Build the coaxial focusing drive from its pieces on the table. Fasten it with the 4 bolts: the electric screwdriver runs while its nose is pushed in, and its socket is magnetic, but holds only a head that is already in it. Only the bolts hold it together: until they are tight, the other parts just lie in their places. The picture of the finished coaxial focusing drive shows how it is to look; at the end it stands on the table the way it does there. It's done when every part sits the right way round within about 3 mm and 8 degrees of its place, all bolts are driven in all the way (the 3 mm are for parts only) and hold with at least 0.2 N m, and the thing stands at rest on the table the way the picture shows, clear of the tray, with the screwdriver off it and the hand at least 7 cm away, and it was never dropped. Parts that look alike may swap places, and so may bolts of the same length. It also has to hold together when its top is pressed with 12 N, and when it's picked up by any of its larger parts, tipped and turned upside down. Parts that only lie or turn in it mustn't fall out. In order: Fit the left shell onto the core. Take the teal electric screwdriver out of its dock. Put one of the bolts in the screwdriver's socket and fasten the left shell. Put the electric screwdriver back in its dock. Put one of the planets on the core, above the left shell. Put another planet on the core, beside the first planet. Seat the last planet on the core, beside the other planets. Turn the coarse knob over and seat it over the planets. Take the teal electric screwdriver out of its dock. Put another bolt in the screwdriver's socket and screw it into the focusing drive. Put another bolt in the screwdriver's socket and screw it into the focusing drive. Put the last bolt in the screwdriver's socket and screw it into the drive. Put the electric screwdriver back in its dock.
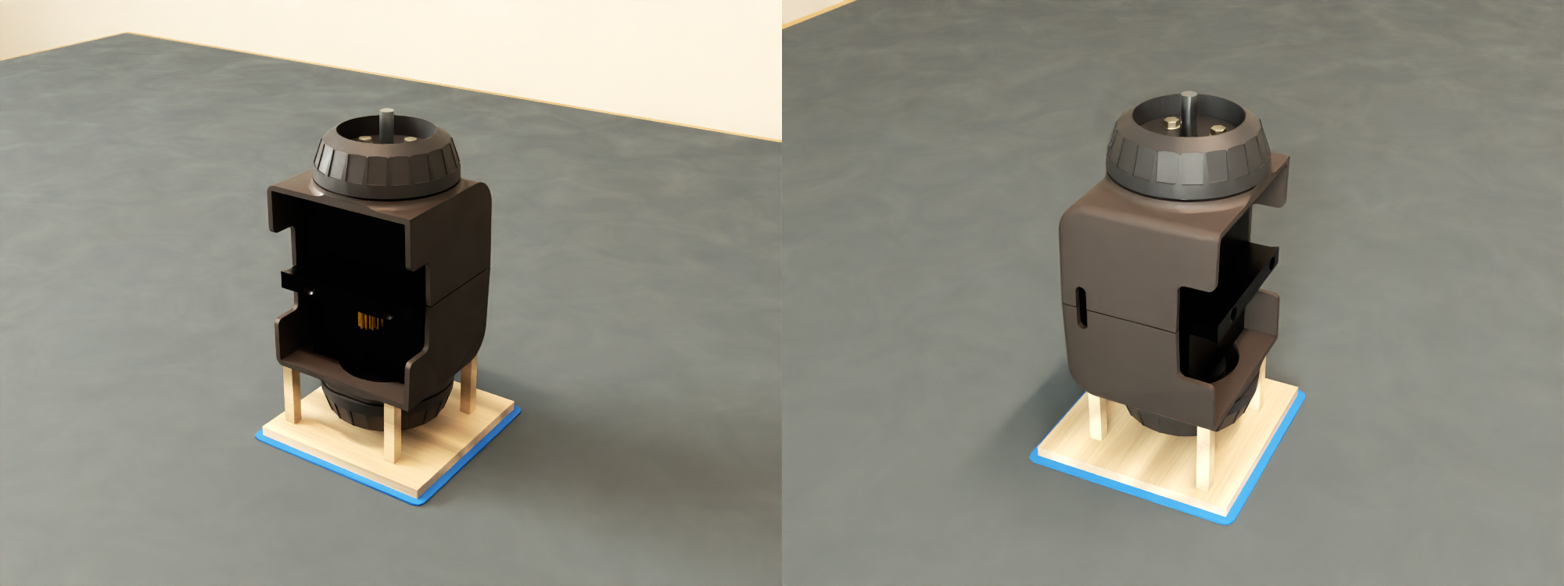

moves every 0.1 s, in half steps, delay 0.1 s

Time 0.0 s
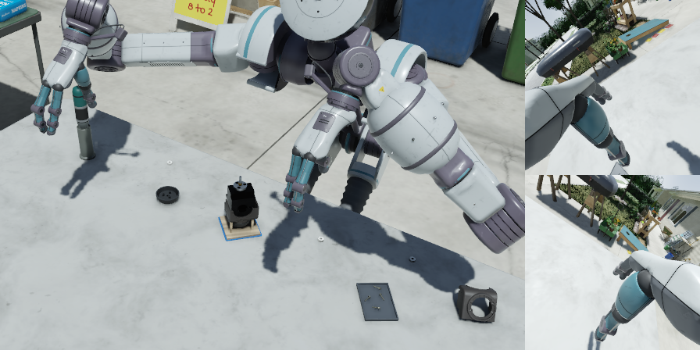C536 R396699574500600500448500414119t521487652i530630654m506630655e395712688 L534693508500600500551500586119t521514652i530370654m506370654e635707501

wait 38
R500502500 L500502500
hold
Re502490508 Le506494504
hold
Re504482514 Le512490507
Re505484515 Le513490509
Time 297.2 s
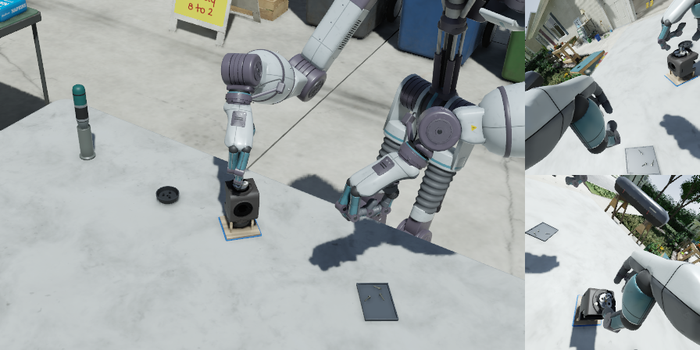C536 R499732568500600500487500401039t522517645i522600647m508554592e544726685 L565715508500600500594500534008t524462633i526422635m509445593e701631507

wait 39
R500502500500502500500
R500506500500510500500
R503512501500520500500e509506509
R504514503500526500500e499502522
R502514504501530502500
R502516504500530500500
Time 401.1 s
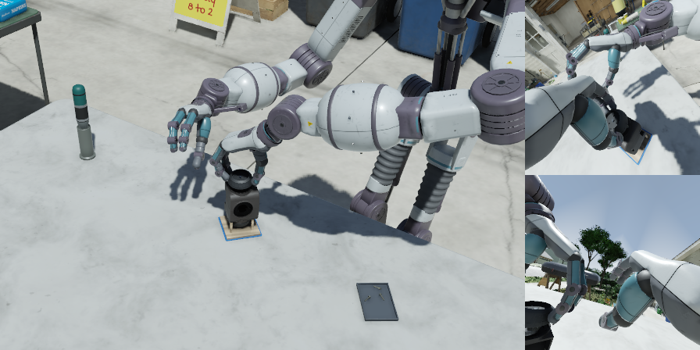C536 R466724575491554416463420453084t521506653i534610655m509610654e552731716 L499735569499600504595502469053t521480653i533406654m509407654e624647514

hold
hold
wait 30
Lm499504499
hold
hold
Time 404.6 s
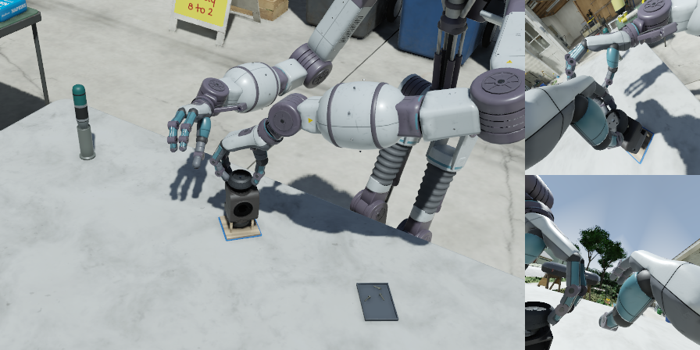C536 R466724575491554416463420453084t521506653i534610655m509610654e552731716 L499735568498600502595502469053t521480653i533406654m509407654e623647514

hold
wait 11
L500500500498500501500
L501502502496502502500
L499506503495504503500
L499508503
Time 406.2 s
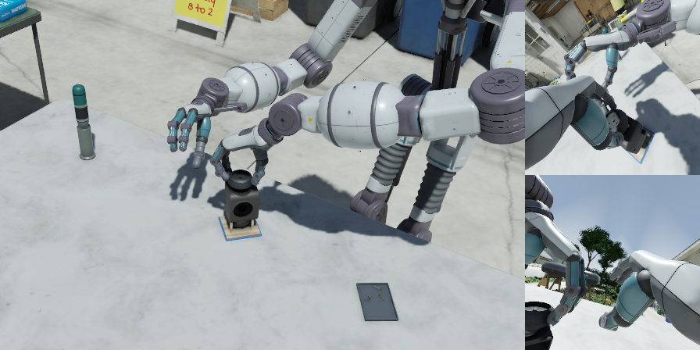C536 R466724575491554416463420453084t521506653i534610655m509610654e552731716 L499735569497600501595503468053t521480653i533406654m508407654e623647514

L498508501i500503500
L500506500m501503499
Lt500493499
hold
hold
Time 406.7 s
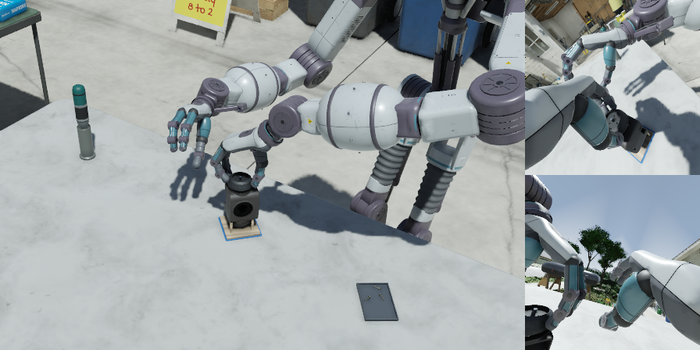C536 R466724575491554416463420453084t521506653i534610655m509610654e552731716 L499736569497600500594503467053t521480653i534406654m509407654e623647514

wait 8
Lt501492500
hold
hold
hold
hold
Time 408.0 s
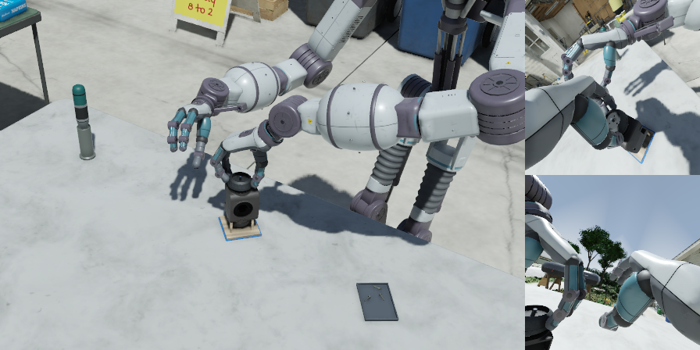C536 R466724575491554416463420453084t521506653i534610655m509610654e552731716 L499736569497600499594503467053t521480653i534406654m509407654e623647514

hold
hold
hold
hold
Lt502493499
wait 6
Lt500492499
hold
hold
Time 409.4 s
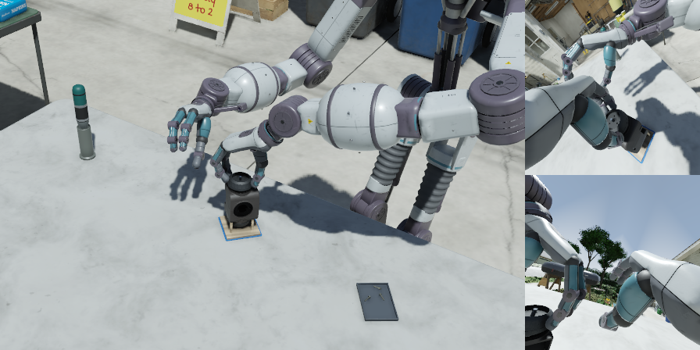C536 R466724575491554416463420453084t521506653i534610655m509610654e552731716 L499736569497600499594503467053t521480653i534406654m509407654e623647514

hold
hold
Lt501493499
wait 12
Lt502493500
hold
hold
Lt501491499i500505500m499505499
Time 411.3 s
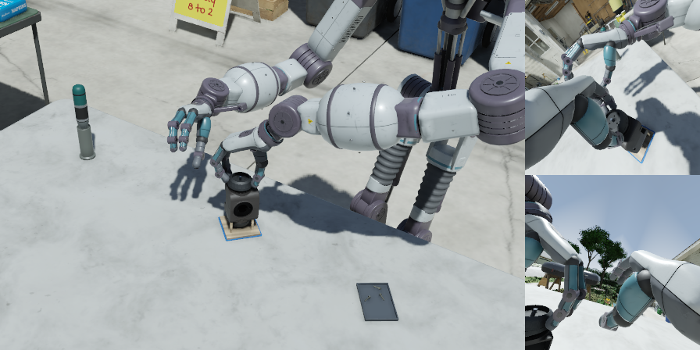C536 R466724575491554416463420453084t521506653i534610655m509610654e552731716 L499736569497600499594503467053t522480653i534406654m509407654e623647514

hold
hold
Lt500492499i500504499m500505500
hold
Lt500492499
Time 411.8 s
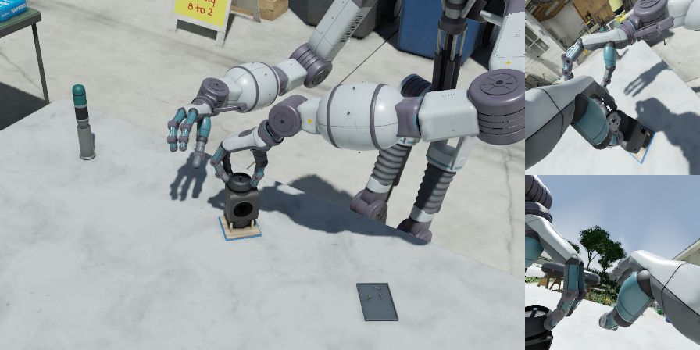C536 R466724575491554416463420453084t521506653i534610655m509610654e552731716 L499736569497600499594503467049t522478653i534409655m508408654e623647514

Lt500496500i500502500m500502499
L497504499502502499500t500499500i500500501m500500499
L497506499502504499500t500501500i500499500m500499499
L501504497502506499500i500498500
hold
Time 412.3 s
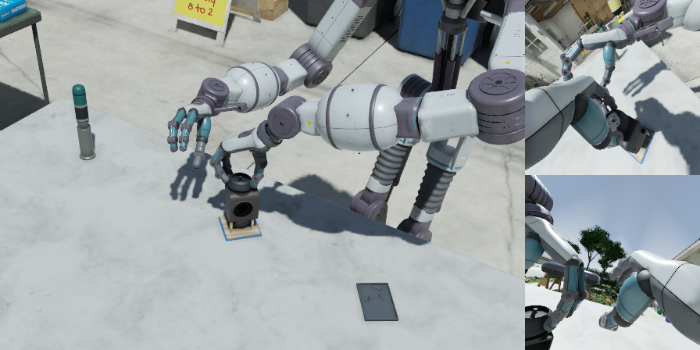C536 R466724575491554416463420453084t521506653i534610655m509610654e552731716 L498737569497600500594503466051t521479653i534408655m508408654e623647514

L503500501500504500500
L502500504500504500500
L500500504500504500500t500499500
L498500501m500500501
L497500499
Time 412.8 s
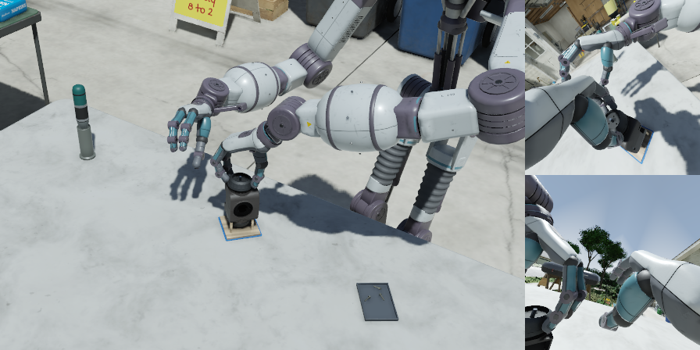C536 R466724575491554416463420453084t521506653i534610655m509610654e552731716 L499737569497600501593503462052t521480653i534407655m508407654e623647514

L498500496500498500500
L500500496500496500500t501498500
L501500497500496500500
L502502499500496500500
L501502502t500498500m500500499
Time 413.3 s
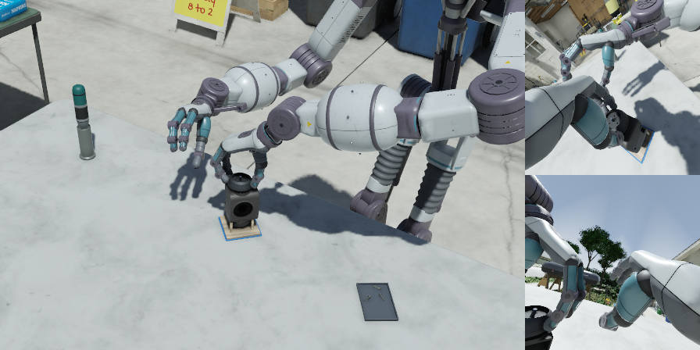C536 R466724575491554416463420453084t521506653i534610655m509610654e552731716 L499737568497600500593503464052t522479653i534407655m508407655e623647514

L499502503500496500500
Lm500501499
Li499501500
hold
Lm500501500
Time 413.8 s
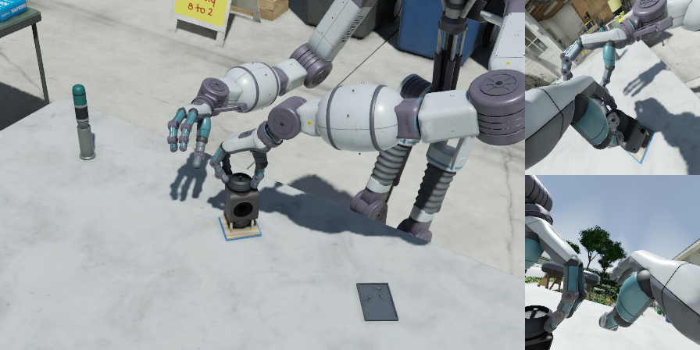C536 R466724575491554416463420453084t521506653i534610655m509610654e552731716 L499737569498600501594503466052t522479653i534407655m508407654e623648514

Lt500497499
L498500501
hold
Li500502500
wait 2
Lt500496500
Li501501499
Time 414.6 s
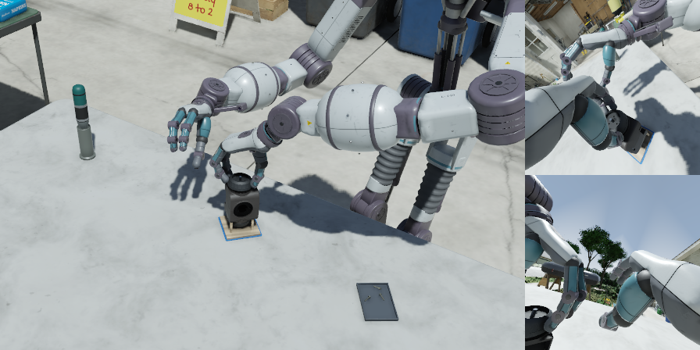C536 R466724575491554416463420453084t521506653i534610655m509610654e552731716 L498737569498600500594503466052t522479653i534408655m508407654e623648514

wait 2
Lt501495500
hold
Li499500500
Lm500500501
Lt500495500i499500501
hold
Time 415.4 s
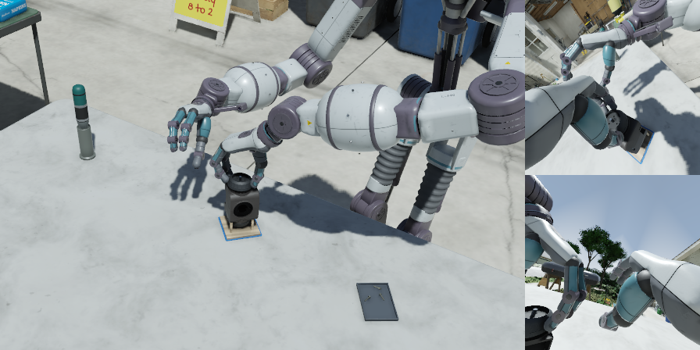C536 R466724575491554416463420453084t521506653i534610655m509610654e552731716 L499737569498600500594502466051t522479653i534407654m508407654e623648514

hold
Li500501500
hold
Lt500495499m500501499
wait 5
Li500501499
hold
hold
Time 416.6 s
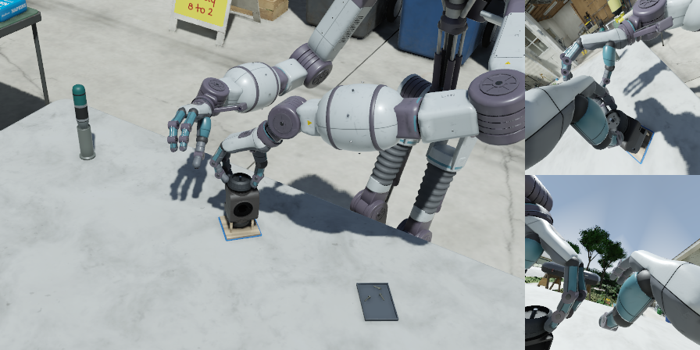C536 R466724575491554416463420453084t521506653i534610655m509610654e552731716 L499737569498600500594502466051t522479653i534407655m508407654e623648514

hold
hold
Li501501500
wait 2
Lt500494499
hold
Li499501500
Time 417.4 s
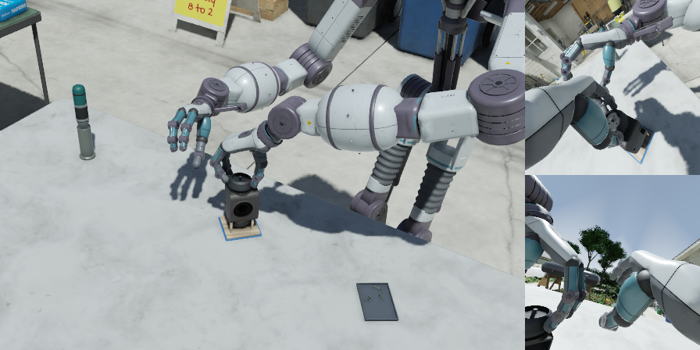C536 R466724575491554416463420453084t521506653i534610655m509610654e552731716 L499737569498600500594502466051t522478653i535407654m508407654e623648514

hold
Li499501501
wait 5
Lt500495500
Li500501499m499501500
hold
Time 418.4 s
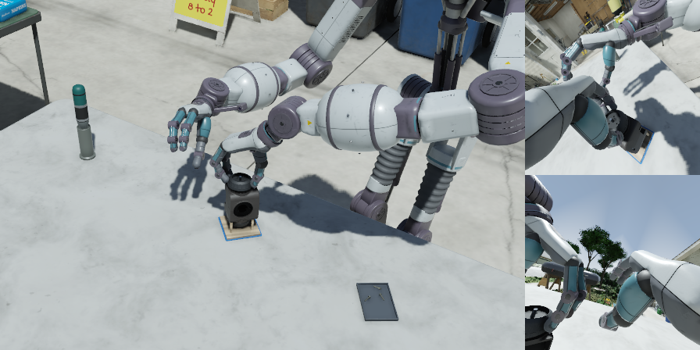C536 R466724575491554416463420453084t521506653i534610655m509610654e552731716 L499737569498600501594503466051t522478653i534407655m508407654e623648514

hold
hold
Lm501501501
hold
hold
hold
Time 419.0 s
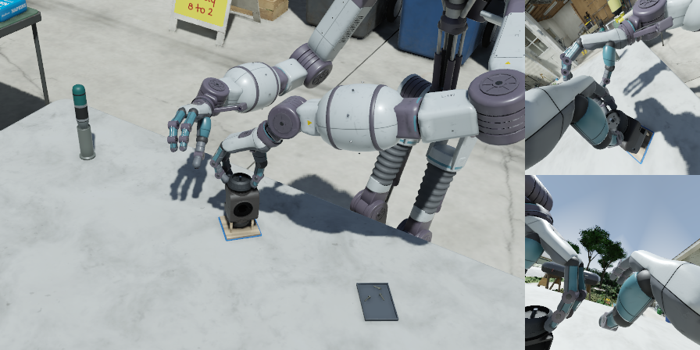C536 R466724575491554416463420453084t521506653i534610655m509610654e552731716 L499737569498600500594502466051t522478653i534407654m508407655e623648514

L497502499502498499500m500500499
L496502497504498498500e496494502
L498502496505496497500
L499500498
L503504501502496499500
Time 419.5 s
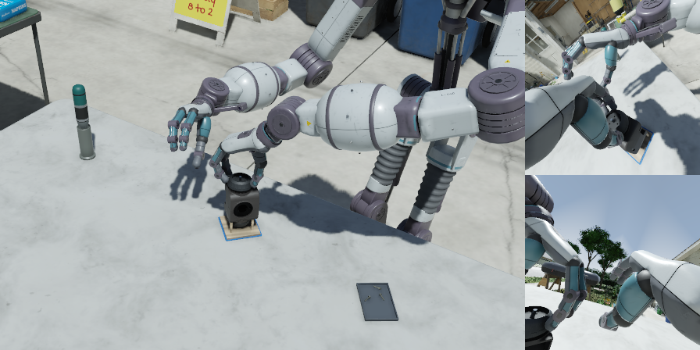C536 R466723575491554416463420453084t521506653i534610655m509610654e552731716 L498736569499600503595502468051t522478653i534407654m508407654e623647514

L501504502500496500500t499495499
hold
L496502502t500495499
L497502499500502500500
L499502498500504500500
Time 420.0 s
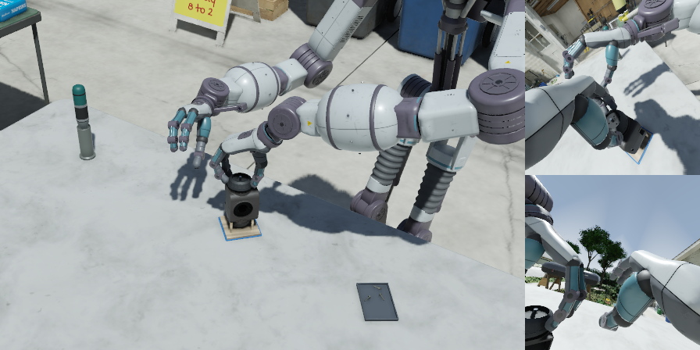C536 R466724575491554416463420453084t521506653i534610655m509610654e552731716 L498737569499600503595502470051t521479653i534407654m508406654e623647514

L501502497500504500500t501495500i499501501m500502500
L502502499500504500500
L501502502500504500500t501495500
L499502503500504500500
L499502503i500502499
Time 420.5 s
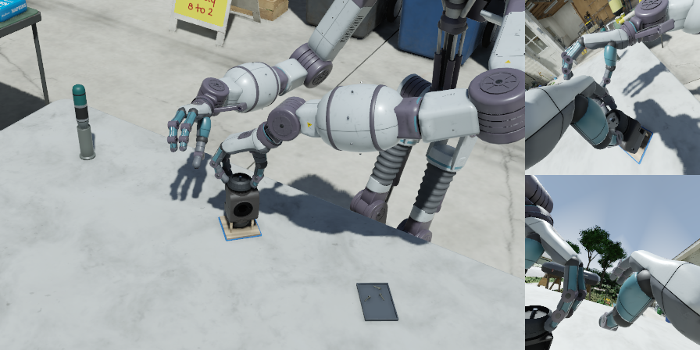C536 R466724575491554416463420453084t521506653i534610655m509610654e552731716 L499737569498600503594502466051t521478653i533407655m508406654e623647514

L501502502499502498500
hold
hold
Lt501496499
Li501502499
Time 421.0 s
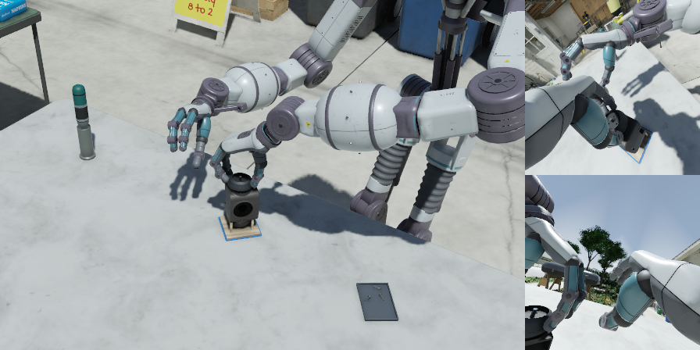C536 R466724575491554416463420453084t521506653i534610655m509610654e552731716 L499737569499600503594502465051t522478653i533407655m508406654e622647515

Lm500503499
Lt501496500i501502500
hold
hold
Li499502500
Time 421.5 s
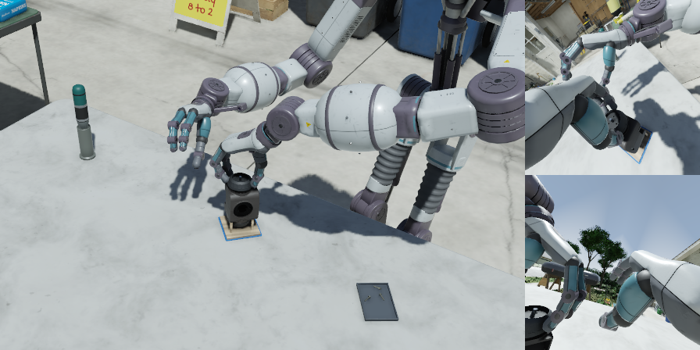C536 R466724575491554416463420453084t521506653i534610655m509610654e552731716 L499737569499600503594502465051t522478653i534407655m508407654e622647515

hold
hold
Lt501496500
hold
hold
Lm501503499
hold
hold
Lm500504500
hold
Lt500497499
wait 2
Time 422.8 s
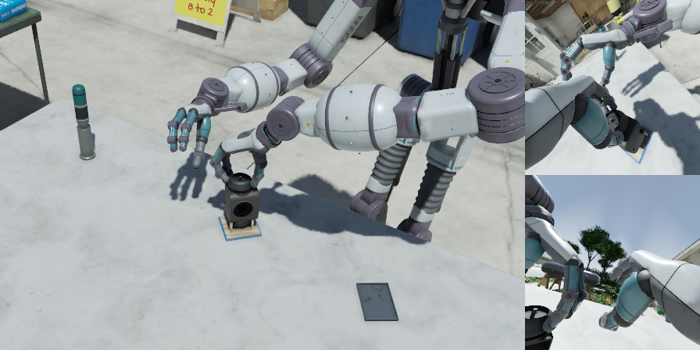C536 R466724575491554416463420453084t521506653i534610655m509610654e552731716 L499737569499600503594502465051t522478653i534407655m509407654e622647515

Li499501500
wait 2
Lm500504499
L500502500
hold
Lt501496500
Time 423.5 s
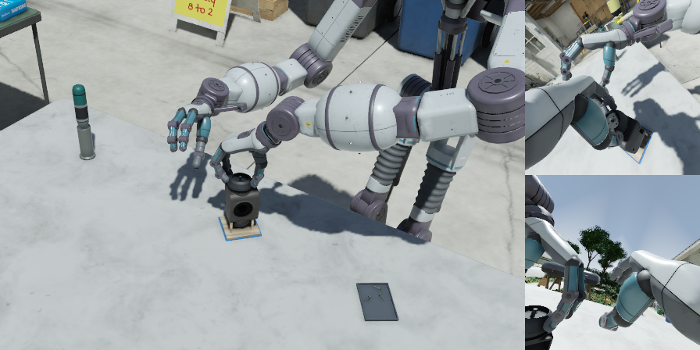C536 R466724575491554416463420453084t521506653i534610655m509610654e552731716 L499737569499600503594502465051t522479653i533407655m508407654e622647515

Li500502500
hold
Lt500496500
hold
Li500501500
hold
hold
hold
Li500501500
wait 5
Li500501499
hold
hold
hold
hold
Lm499503499
Li500501501
Lm500503499
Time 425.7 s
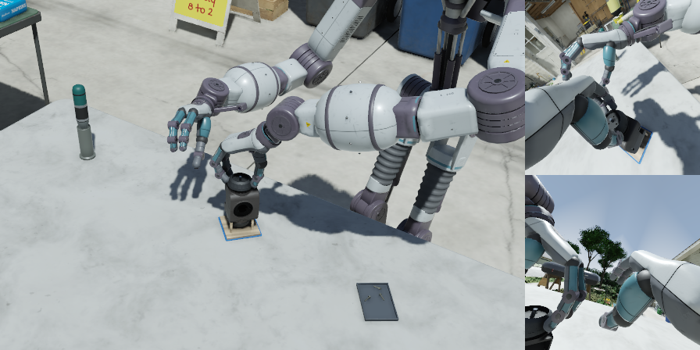C536 R466724575491554416463420453084t521506653i534610655m509610654e552731716 L499737569499600503594502465051t522479653i534407654m508407654e622647515

hold
Li500502500
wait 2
L500500500503500501500
L501498497
L501498497502500499500i499501499
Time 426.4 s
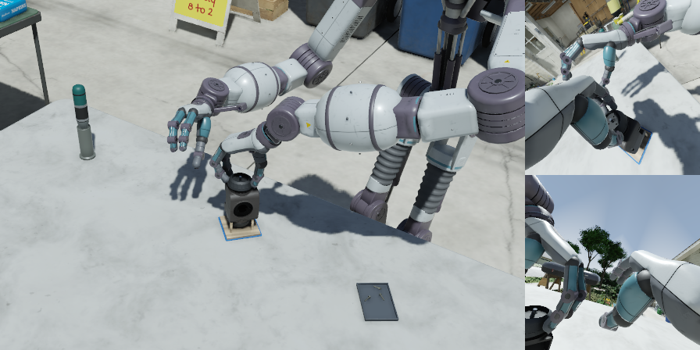C536 R466724575491554416463420453084t521506653i534610655m509610654e552731716 L499737569499600504594502465051t522479653i534407655m508407654e623647515

L502496499
L500498500500504500500t500496500
L500498500500506500500
L501500502500508500500t500497500i500502500m501504500
hold
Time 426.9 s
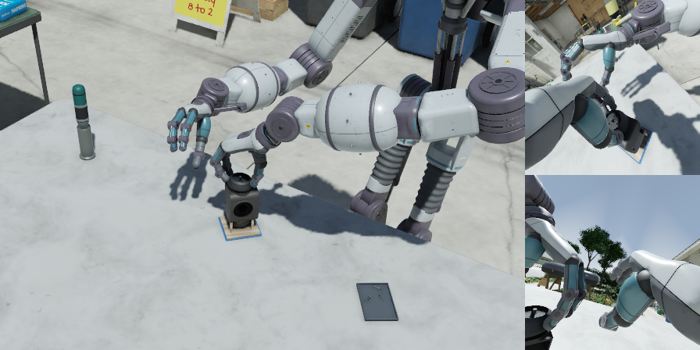C536 R466724575491554416463420453084t521506653i534610655m509610654e552731716 L499736569499600504593502463050t522477653i534407654m508407654e623647514

L501504502
L500506500t500498500
L502508499496500502500t500498499i500502500
Lm500503499
L502504499502500499500
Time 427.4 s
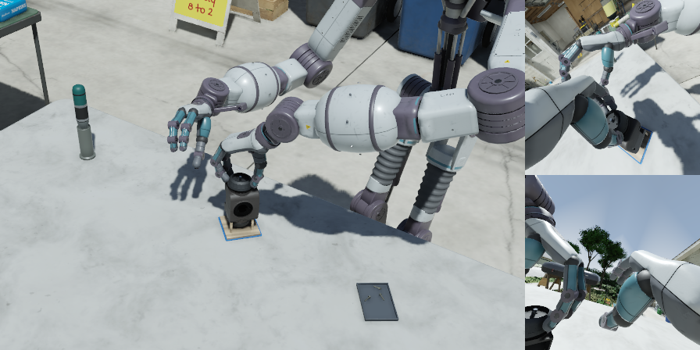C536 R466724575491554416463420453084t521506653i534610655m509610654e552731716 L499737569498600502592502461051t522479653i534407655m509407654e622647515

L502504499505500497500
L500504500507498497500
hold
L498506501500498500500i500501500
L498506501494498501500e494490501
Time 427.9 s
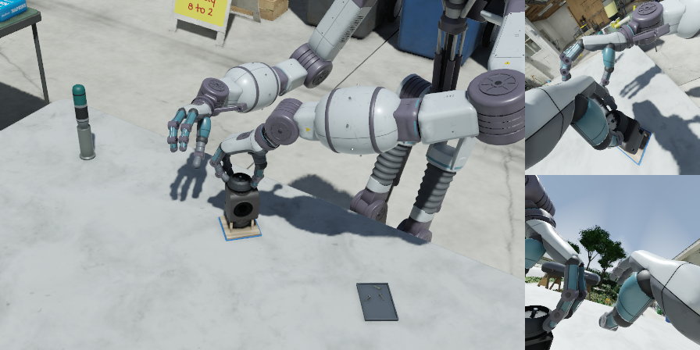C536 R466724575491554416463420453084t521506653i534610655m509610654e552731716 L499737569500600506592503462051t522479653i534408655m509408654e623648515

L500506500492496502500m499502500
L502504499
L504506498502496499500t500495500
L504506498505496497500
L502506499507496497500
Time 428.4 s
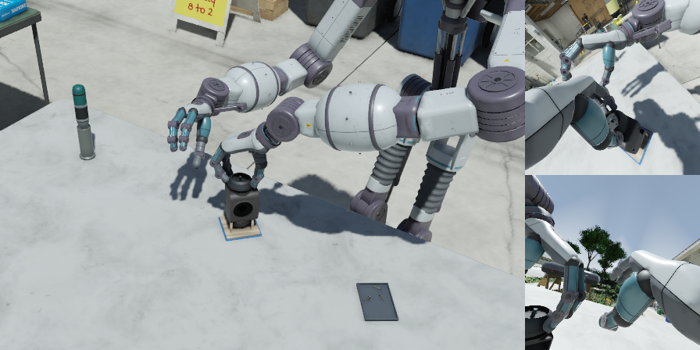C536 R466724575491554416463420453084t521506653i534610655m509610654e552731716 L499737569499600504594502465051t521479653i534408655m508407654e622646515

Li499501500
L498506501500498500500m501502500
L500506500494498501500t501495500
L501504497492496502500
hold
